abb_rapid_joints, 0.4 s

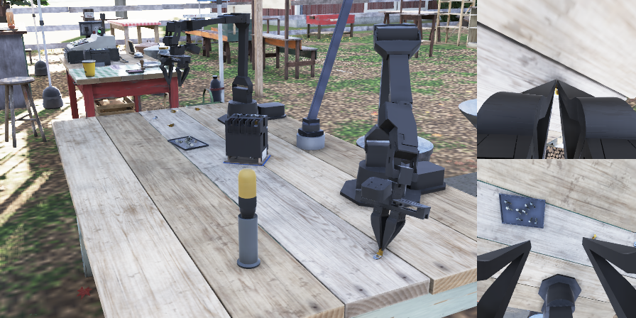R joints 20 -3 96 -1 85 0, 388 -350 211, 4 0 -100, 35 -94 1, 66. L joints -58 2 133 19 32 131, 264 734 19, 27 12 -95, -42 91 -1, 2. Camera 897 1484 525, -36 -88 -31, -92 39 -2
T_ROB_R: MoveAbsJ [20.5,-3.3,96.4,-0.5,84.9,-0.2], vmax, fine, tool0;
T_ROB_R: g_MoveTo 66.0;
T_ROB_L: MoveAbsJ [-58.4,2.0,133.1,19.1,32.0,131.4], vmax, fine, tool0;
T_ROB_L: g_MoveTo 1.6;

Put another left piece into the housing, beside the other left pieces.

T_ROB_L: MoveAbsJ [-57.6,0.1,132.4,17.8,34.4,132.7], vmax, fine, tool0;
T_ROB_L: g_MoveTo 0.0;
